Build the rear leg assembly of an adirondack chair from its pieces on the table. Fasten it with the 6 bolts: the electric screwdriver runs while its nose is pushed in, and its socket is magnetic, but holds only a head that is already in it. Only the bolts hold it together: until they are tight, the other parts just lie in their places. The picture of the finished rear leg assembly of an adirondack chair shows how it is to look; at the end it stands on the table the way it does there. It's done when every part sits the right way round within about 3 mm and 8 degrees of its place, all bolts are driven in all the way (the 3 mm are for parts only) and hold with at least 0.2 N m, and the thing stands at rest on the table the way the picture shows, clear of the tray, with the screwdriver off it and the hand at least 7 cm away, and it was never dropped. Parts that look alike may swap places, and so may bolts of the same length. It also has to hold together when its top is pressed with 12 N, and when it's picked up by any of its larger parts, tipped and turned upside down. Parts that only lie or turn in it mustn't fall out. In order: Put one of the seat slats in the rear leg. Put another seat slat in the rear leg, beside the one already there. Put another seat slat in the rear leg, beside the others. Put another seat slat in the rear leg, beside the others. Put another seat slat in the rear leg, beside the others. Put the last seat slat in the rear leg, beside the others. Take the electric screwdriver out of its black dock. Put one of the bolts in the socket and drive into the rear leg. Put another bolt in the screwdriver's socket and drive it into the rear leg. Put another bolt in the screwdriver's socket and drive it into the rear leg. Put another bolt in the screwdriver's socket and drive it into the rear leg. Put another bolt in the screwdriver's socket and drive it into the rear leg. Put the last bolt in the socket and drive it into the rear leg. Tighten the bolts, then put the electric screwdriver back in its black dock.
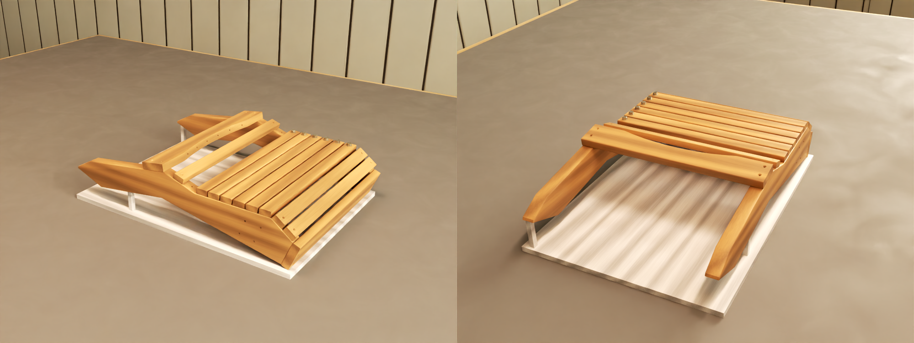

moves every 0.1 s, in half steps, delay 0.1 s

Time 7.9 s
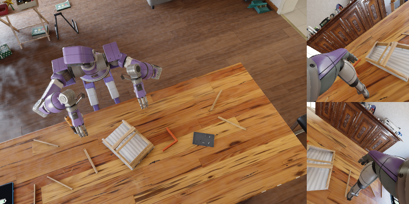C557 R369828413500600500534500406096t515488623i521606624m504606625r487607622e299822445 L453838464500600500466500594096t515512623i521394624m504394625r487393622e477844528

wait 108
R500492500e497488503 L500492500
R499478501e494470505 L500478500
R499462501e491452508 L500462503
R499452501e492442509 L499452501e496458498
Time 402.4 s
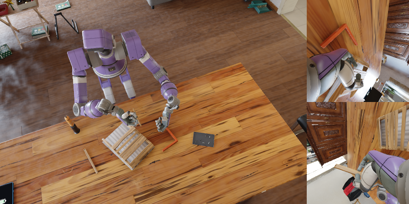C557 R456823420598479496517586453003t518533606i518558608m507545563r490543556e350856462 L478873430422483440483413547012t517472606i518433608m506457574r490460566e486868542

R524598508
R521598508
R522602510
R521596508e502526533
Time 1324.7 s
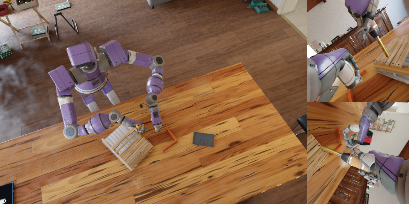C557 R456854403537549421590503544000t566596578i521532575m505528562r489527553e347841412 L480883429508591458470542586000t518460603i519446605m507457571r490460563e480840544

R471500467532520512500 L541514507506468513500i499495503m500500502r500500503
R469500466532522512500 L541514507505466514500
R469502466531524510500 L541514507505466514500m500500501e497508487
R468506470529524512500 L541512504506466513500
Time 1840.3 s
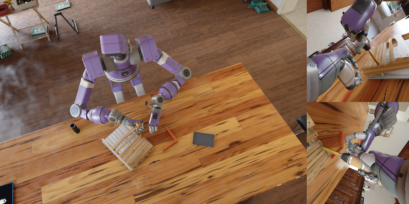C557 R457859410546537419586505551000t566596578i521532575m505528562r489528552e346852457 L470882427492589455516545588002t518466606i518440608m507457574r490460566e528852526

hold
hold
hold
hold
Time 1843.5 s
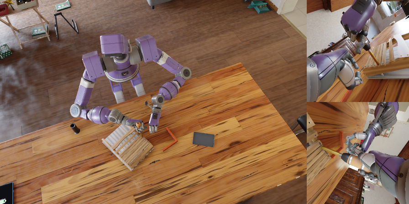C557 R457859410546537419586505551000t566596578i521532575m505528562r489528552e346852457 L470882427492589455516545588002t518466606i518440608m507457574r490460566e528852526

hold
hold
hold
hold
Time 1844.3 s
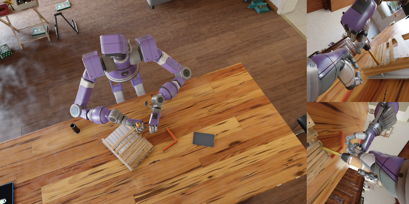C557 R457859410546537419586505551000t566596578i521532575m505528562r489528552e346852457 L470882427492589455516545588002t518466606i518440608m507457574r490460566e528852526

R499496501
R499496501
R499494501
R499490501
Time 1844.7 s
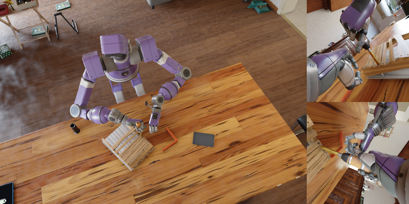C557 R457858410546537419586505551000t566596578i521532575m505528562r489528552e346852457 L470882427492589455516545588002t518466606i518440608m507457574r490460566e528852526

hold
R500492503
hold
hold
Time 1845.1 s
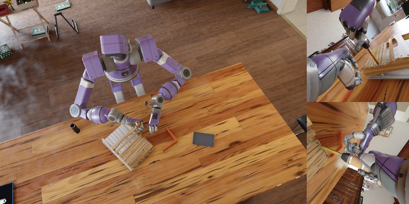C557 R457857411546537419586505551000t566596578i521532575m505528562r489528552e346852457 L470882427492589455516545588002t518466606i518440608m507457574r490460566e528852526

hold
hold
hold
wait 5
R500494500
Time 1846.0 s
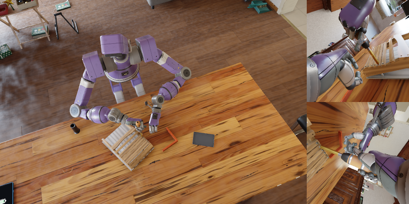C557 R457857411546537419586505551000t566596578i521532575m505528562r489528552e346852457 L470882427492589455516545588002t518466606i518440608m507457574r490460566e528852526

R500486500
R500478500
R500478500
R500484500
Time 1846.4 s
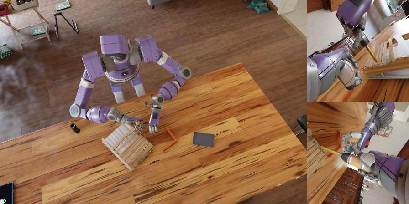C557 R457854411546537419586505551000t566596578i521532575m505528562r489528552e346851456 L470882427492589455516545588002t518466606i518440608m507457574r490460566e528852526

R499492501
hold
hold
hold
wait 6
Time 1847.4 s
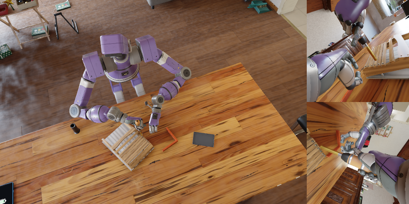C557 R457852411546537419586505551000t566596578i521532575m505528562r489528552e346850455 L470882427492589455516545588002t518466606i518440608m507457574r490460566e528852526

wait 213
R496504504
R488514513
R485518516500500503500
R491518511
R498512504
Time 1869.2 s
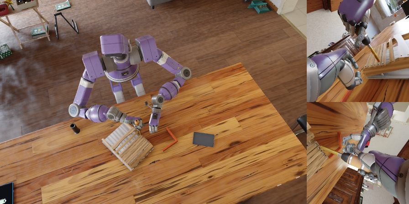C557 R455855413546537419586506551000t566596578i521532575m505528562r489528552e344851457 L470882427492589455516545588002t518466606i518440608m507457574r490460566e528852526

R500508500
hold
hold
hold
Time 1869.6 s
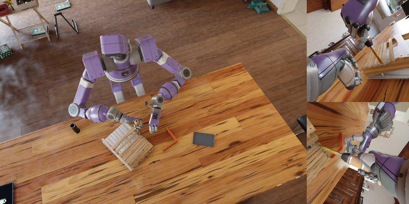C557 R455857413545537419586506551000t566596578i521532575m505528562r489528552e344851458 L470882427492589455516545588002t518466606i518440608m507457574r490460566e528852526

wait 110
R500500503
R498502504
R498504504
R499506501
R500506500
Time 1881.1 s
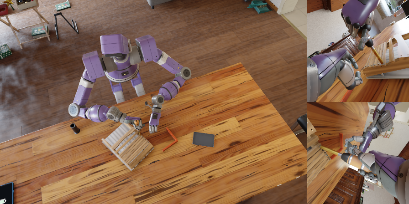C557 R454857413545537419586506551000t566596578i521532575m505528562r489528552e343852458 L470882427492589455516545588002t518466606i518440608m507457574r490460566e528852526

hold
hold
hold
hold
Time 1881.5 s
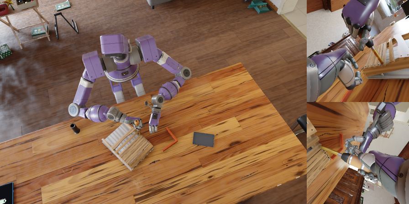C557 R454857413545537419586506551000t566596578i521532575m505528562r489528552e343852458 L470882427492589455516545588002t518466606i518440608m507457574r490460566e528852526

R500502500
hold
R500500500
hold
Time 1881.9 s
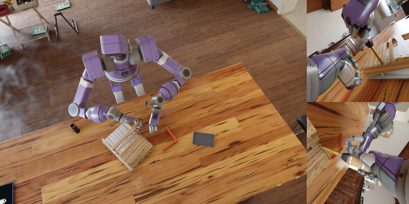C557 R454857413545537419586506551000t566596578i521532575m505528562r489528552e344852458 L470882427492589455516545588002t518466606i518440608m507457574r490460566e528852526

R499500501
hold
hold
hold
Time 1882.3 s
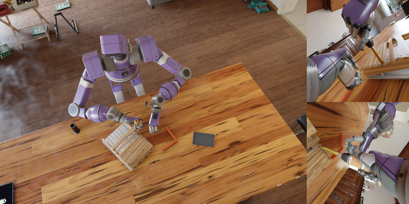C557 R454857413545537419586506551000t566596578i521532575m505528562r489528552e343852458 L470882427492589455516545588002t518466606i518440608m507457574r490460566e528852526

hold
hold
hold
hold
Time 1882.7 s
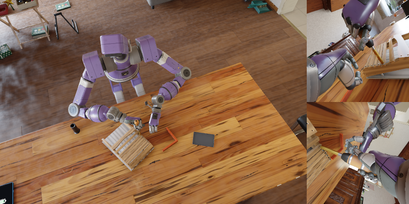C557 R454857414545537419586506551000t566596578i521532575m505528562r489528552e343852458 L470882427492589455516545588002t518466606i518440608m507457574r490460566e528852526

hold
hold
Re488474484
hold
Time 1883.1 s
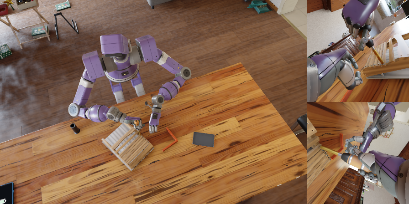C557 R454857414545537419586506551000t566596578i521532575m505528562r489528552e343852458 L470882427492589455516545588002t518466606i518440608m507457574r490460566e528852526

hold
hold
hold
hold
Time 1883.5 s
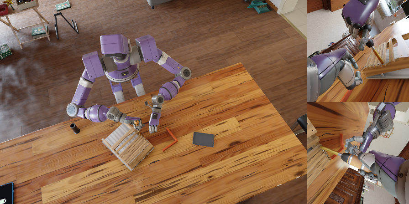C557 R454857414545537419586506551000t566596578i521532575m505528562r489528552e342848456 L470882427492589455516545588002t518466606i518440608m507457574r490460566e528852526

hold
hold
hold
hold
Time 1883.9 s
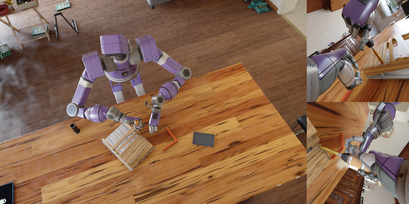C557 R454857414545537419586506551000t566596578i521532575m505528562r489528552e342848456 L470882427492589455516545588002t518466606i518440608m507457574r490460566e528852526

hold
hold
hold
hold
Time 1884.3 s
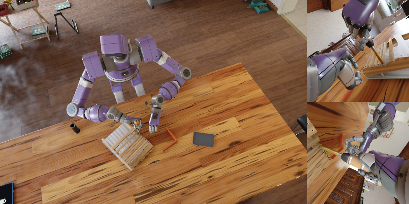C557 R454857414545537419586506551000t566596578i521532575m505528562r489528552e342848456 L470882427492589455516545588002t518466606i518440608m507457574r490460566e528852526

hold
hold
hold
hold
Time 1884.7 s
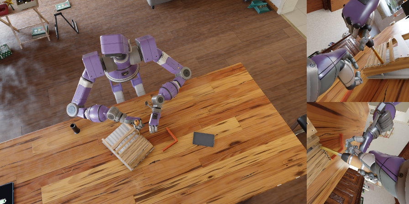C557 R454857414545537419586506551000t566596578i521532575m505528562r489528552e342848456 L470882427492589455516545588002t518466606i518440608m507457574r490460566e528852526

hold
hold
hold
hold
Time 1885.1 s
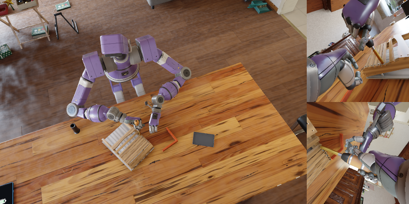C557 R454857414545537419586506551000t566596578i521532575m505528562r489528552e342848456 L470882427492589455516545588002t518466606i518440608m507457574r490460566e528852526

hold
hold
hold
hold
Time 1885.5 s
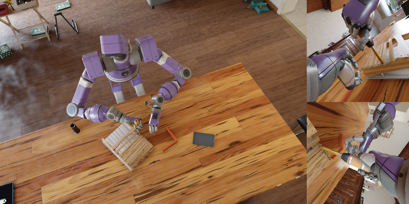C557 R454857414545537419586506551000t566596578i521532575m505528562r489528552e342848456 L470882427492589455516545588002t518466606i518440608m507457574r490460566e528852526

hold
hold
hold
hold
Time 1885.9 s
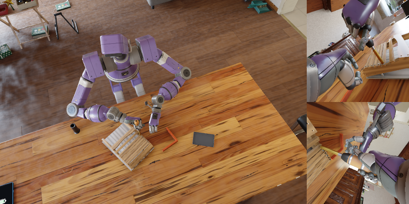C557 R454857414545537419586506551000t566596578i521532575m505528562r489528552e342848456 L470882427492589455516545588002t518466606i518440608m507457574r490460566e528852526

hold
hold
hold
hold
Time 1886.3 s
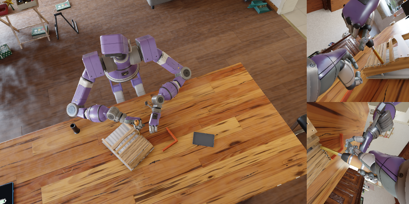C557 R454857414545537419586506551000t566596578i521532575m505528562r489528552e342848456 L470882427492589455516545588002t518466606i518440608m507457574r490460566e528852526

hold
hold
hold
hold
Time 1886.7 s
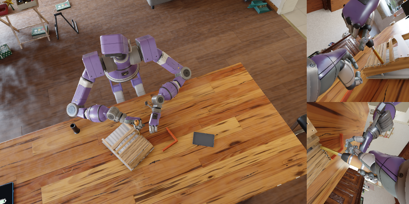C557 R454857414545537419586506551000t566596578i521532575m505528562r489528552e342848456 L470882427492589455516545588002t518466606i518440608m507457574r490460566e528852526

hold
hold
hold
hold
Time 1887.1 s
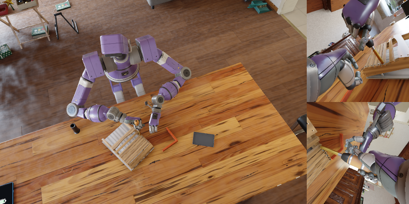C557 R454857414545537419586506551000t566596578i521532575m505528562r489528552e342848456 L470882427492589455516545588002t518466606i518440608m507457574r490460566e528852526

hold
hold
hold
hold
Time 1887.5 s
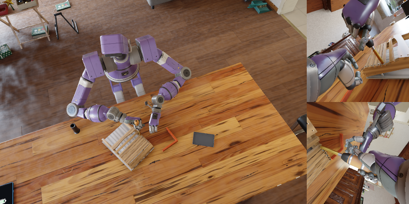C557 R454857414545537419586506551000t566596578i521532575m505528562r489528552e342848456 L470882427492589455516545588002t518466606i518440608m507457574r490460566e528852526

hold
hold
hold
hold
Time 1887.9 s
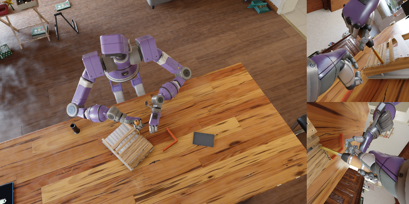C557 R454857414545537419586506551000t566596578i521532575m505528562r489528552e342848456 L470882427492589455516545588002t518466606i518440608m507457574r490460566e528852526

hold
hold
hold
hold
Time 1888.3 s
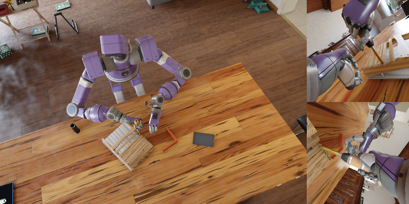C557 R454857414545537419586506551000t566596578i521532575m505528562r489528552e342848456 L470882427492589455516545588002t518466606i518440608m507457574r490460566e528852526

hold
hold
hold
hold
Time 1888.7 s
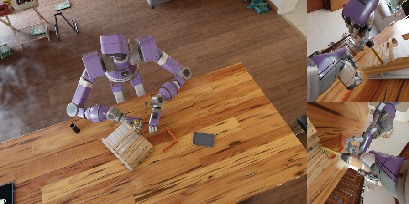C557 R454857414545537419586506551000t566596578i521532575m505528562r489528552e342848456 L470882427492589455516545588002t518466606i518440608m507457574r490460566e528852526

hold
hold
hold
hold
